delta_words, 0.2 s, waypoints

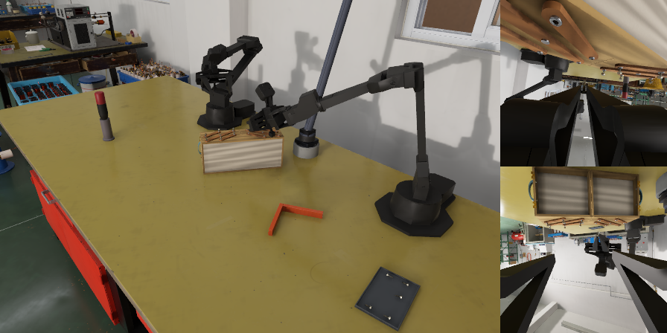R -108 442 1325, 32 32 -89, 94 2 35, 66. L 9 489 1149, -57 40 71, -76 7 -65, 6. Camera 664, 0 50 86, 100 -1 0

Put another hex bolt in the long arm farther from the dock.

R right 0 L left 1 down 5 away 19 tipnear 1 cw 2 tipleft 2 close 6
